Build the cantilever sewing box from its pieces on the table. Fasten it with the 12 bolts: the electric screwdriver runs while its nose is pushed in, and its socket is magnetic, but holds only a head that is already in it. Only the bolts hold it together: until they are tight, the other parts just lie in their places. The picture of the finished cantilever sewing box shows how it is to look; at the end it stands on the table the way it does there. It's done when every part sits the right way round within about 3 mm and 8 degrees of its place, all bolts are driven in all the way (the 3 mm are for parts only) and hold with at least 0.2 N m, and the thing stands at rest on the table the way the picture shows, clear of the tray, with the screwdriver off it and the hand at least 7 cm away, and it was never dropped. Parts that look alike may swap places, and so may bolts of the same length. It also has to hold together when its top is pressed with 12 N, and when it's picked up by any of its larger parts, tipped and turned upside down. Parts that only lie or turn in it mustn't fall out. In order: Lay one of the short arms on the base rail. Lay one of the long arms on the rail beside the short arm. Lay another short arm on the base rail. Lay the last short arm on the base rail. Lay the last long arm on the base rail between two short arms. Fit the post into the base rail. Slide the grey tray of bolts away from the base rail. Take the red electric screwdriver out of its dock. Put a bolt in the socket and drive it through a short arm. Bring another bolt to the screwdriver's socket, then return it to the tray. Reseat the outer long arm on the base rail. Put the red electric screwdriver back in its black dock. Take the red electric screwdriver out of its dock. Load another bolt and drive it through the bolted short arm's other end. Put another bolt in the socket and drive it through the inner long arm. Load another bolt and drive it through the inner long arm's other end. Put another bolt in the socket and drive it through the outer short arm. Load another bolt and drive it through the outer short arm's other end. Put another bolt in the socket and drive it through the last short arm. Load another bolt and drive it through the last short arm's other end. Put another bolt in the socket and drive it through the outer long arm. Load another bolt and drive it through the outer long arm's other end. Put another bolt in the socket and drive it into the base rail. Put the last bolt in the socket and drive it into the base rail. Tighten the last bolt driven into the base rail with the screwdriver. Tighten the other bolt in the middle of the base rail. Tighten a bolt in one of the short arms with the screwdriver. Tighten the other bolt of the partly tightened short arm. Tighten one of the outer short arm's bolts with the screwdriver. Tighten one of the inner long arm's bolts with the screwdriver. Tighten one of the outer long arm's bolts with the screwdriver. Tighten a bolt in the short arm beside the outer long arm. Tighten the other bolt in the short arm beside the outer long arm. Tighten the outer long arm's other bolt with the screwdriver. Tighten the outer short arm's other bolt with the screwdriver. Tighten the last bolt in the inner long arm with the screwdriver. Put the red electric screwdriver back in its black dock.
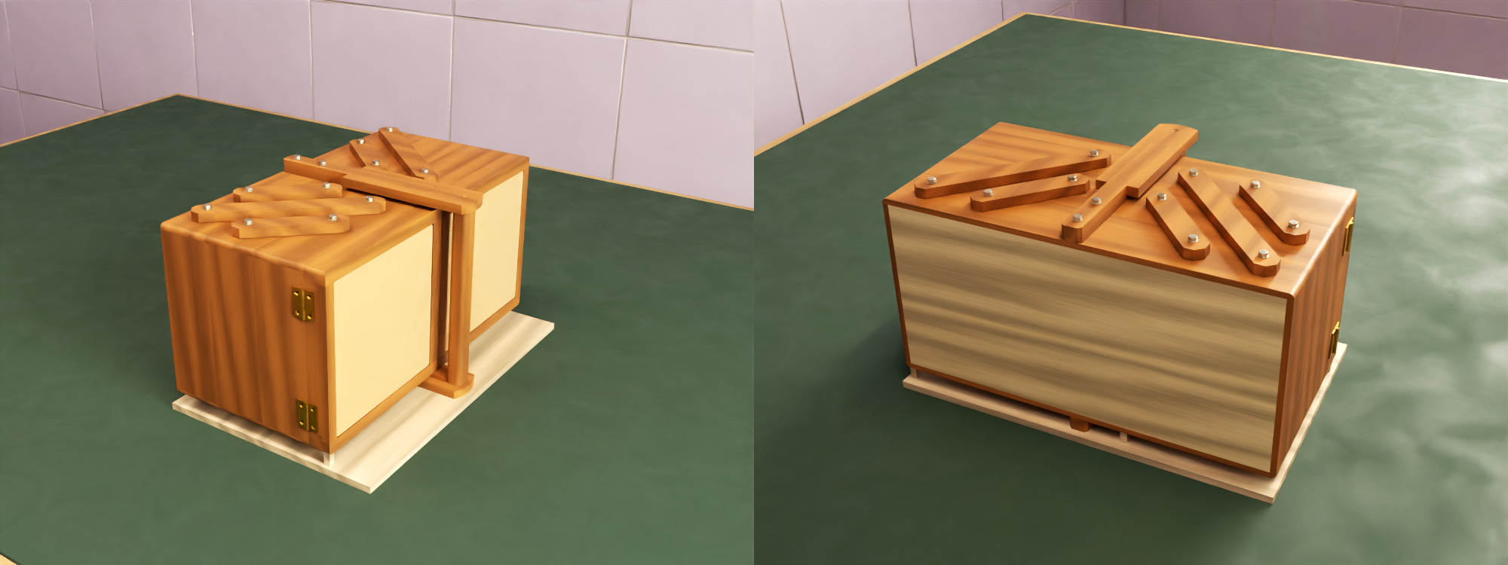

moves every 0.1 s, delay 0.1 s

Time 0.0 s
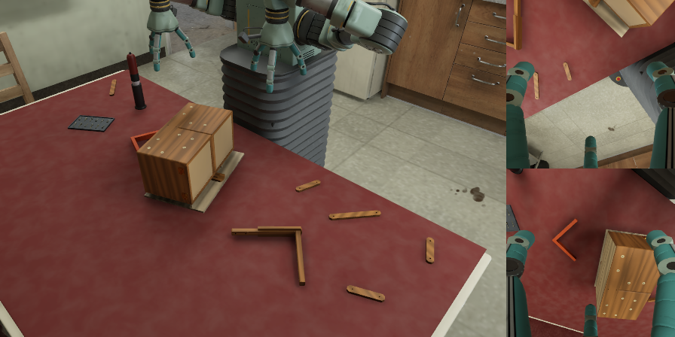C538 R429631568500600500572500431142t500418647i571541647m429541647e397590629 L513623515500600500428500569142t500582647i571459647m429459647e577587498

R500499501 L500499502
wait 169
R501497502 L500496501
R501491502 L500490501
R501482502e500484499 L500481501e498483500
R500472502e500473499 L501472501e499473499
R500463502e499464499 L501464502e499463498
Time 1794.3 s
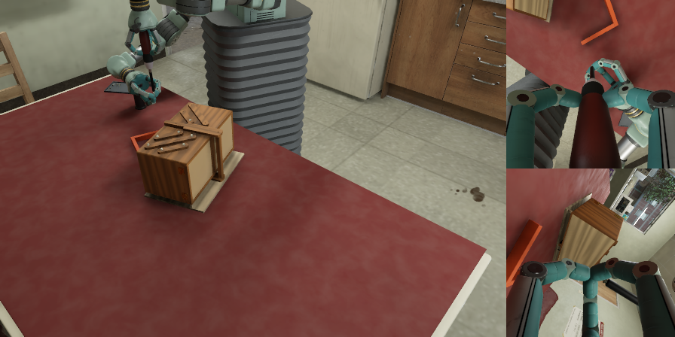C538 R409678587569519431514402486000t500491631i507503631m493504631e409651684 L409637588501600499412500452025t500523632i518491632m483492632e460577540

hold
L502499502
hold
L501499501
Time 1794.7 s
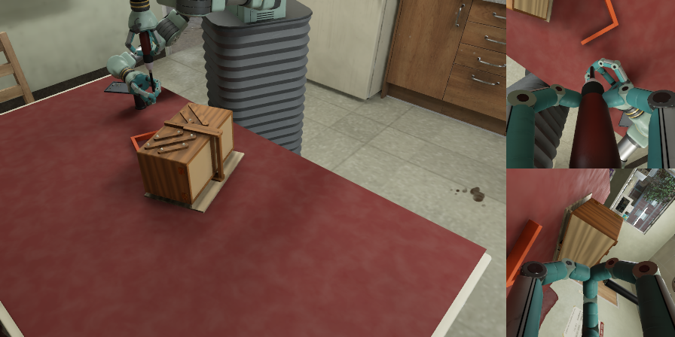C538 R409678587569519431514402486000t500491631i507503631m493504631e409651684 L409637588501600499412500452025t500523632i518491632m483492632e460577540

hold
L500499501
hold
Rt500502499 L500499502
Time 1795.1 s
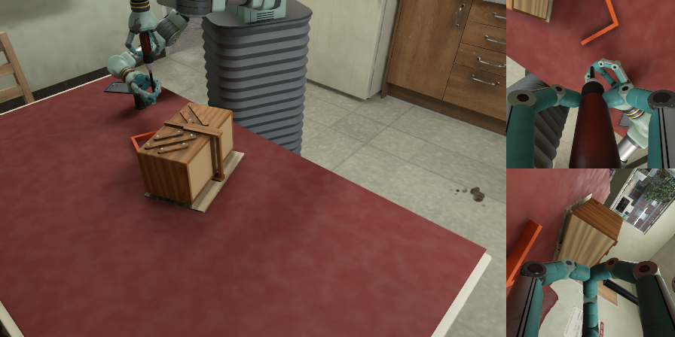C538 R409678587569519431514402486000t500491631i507503631m493504631e409651684 L409638588501600499412500452025t500523632i518491632m483492632e460577540

hold
hold
hold
Rt500502499
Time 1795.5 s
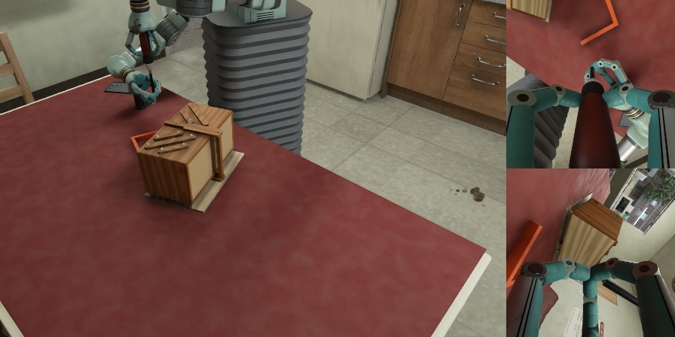C538 R409678587569519431514402486000t500492631i507503631m493504631e409651684 L409638588501600499412500452025t500523632i518491632m483492632e459578540

hold
hold
hold
hold
hold
hold
hold
hold
hold
hold
hold
hold
hold
hold
hold
hold
hold
hold
Rt500502499
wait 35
Lm514509490
hold
hold
hold
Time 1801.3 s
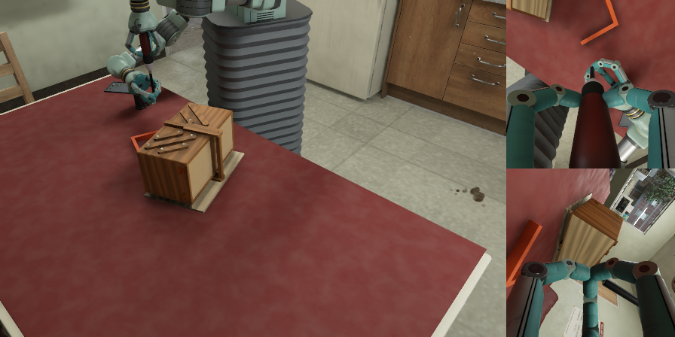C538 R409678587569519431514402486000t500492632i507503631m493504631e409651684 L409638588501600499412500452025t500523632i518491632m483492632e459578540

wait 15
Ri497499499
R501499502t500500499i499500500m501500500
Rt500497501i502502501m498502501
Rt500497501i503503501m497502501
Ri503503501m497502501
Ri502501501
Rt500498500i501501500 L501496501
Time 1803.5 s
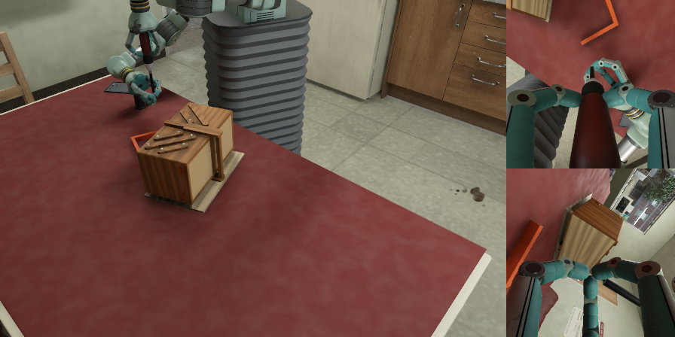C538 R409678587569519431514402486007t500489633i510506632m490506632e409651683 L409638588501600499412500452025t500523632i518491632m483492632e459578540

Ri501500500m499500500 L501493501
Rt500499500 L501488501
L500483502
L500480502
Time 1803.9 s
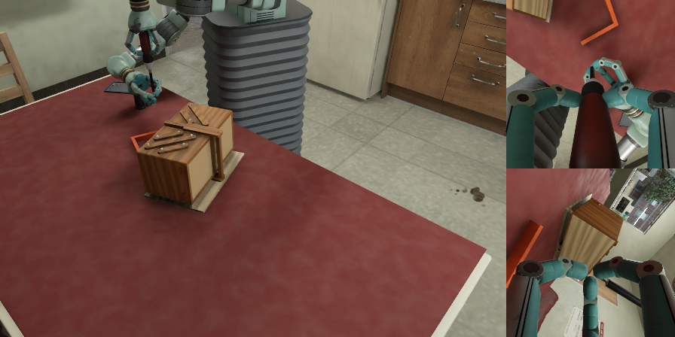C538 R409678587569519431514402486009t500487633i511506632m489506632e409651683 L409636588501600499412500452025t500523632i518491632m483492632e460577540

L500480503
L500484503
L500488502
L501493502
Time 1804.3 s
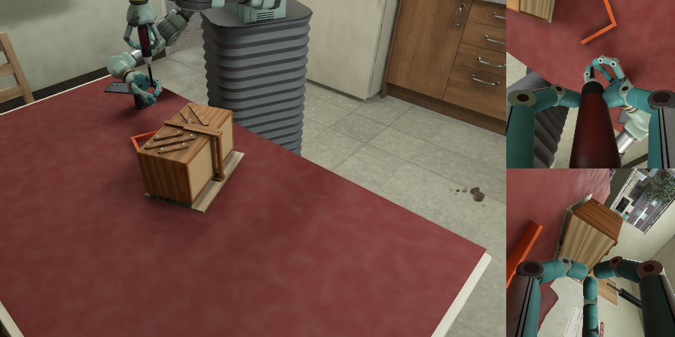C538 R409678587569519431514402486009t500487633i511506632m489506632e409651683 L409632588501600499412500452025t500523632i518491632m483492632e460574541

hold
hold
hold
hold
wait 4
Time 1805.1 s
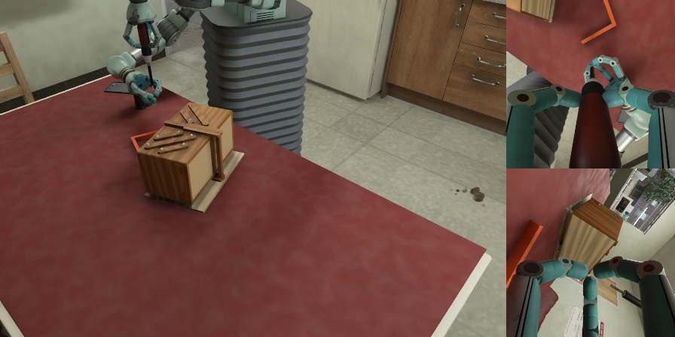C538 R409678587569519431514402486009t500487633i511506632m489506632e409651683 L409631588501600499412500452025t500523632i518491632m483492632e460573541

hold
hold
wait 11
R499498505500500501500 L502495500
R494499509500499502500 L504490497
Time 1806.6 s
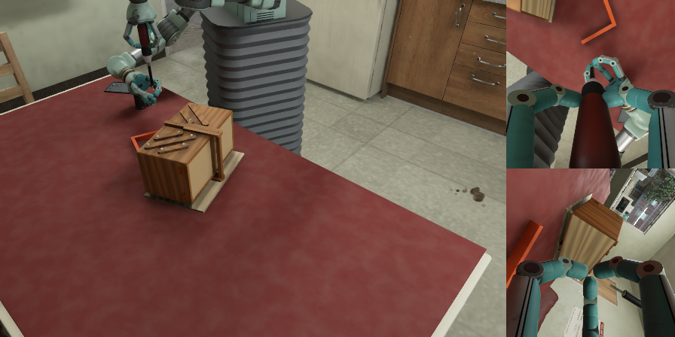C538 R409678587569519431514402486009t500487633i511506632m489506632e409651683 L409631588501600499412500452025t500523632i518491632m483492632e460573541

R487495516500498506500 L510485486499500501500
R481487523500495512500 L519481472
R476483529501493518500 L528480458498499501500
R475484532501491523500e476478519 L533481449498499500500
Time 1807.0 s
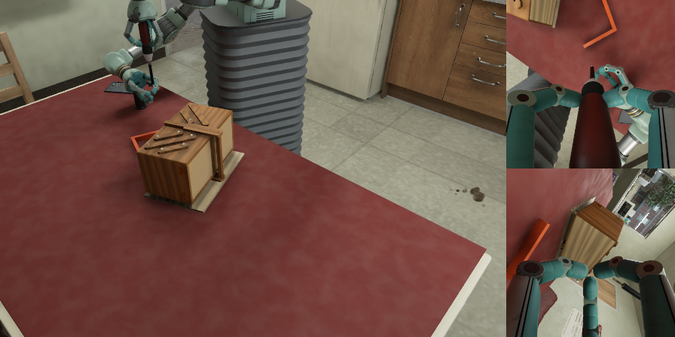C538 R405677591569524432521403487009t500487633i511506632m489506632e407650686 L411627583500600498412499452025t500523632i518491632m483492632e463572539

R474490533501491525500 L537481444498498500500
R473497533501490526500 L538482443
R472501534501490525500 L540482444499498500500
R471503535502489525500 L542482445
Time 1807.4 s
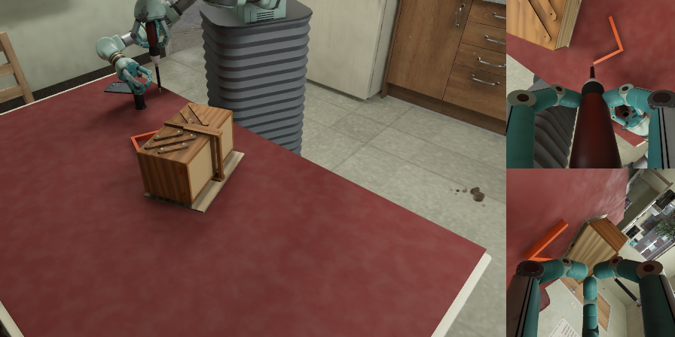C538 R395675602566545440549413489009t500487633i511506632m489506632e399642694 L423622564500600497413498450025t500523632i518491632m483492632e483569530

R471504537503488525500 L544483447500499500500
R470504537503487525500 L545486448501499500500
R470504537503487524500 L543494453
R470504537504487524500m500501500 L539505459501499500500
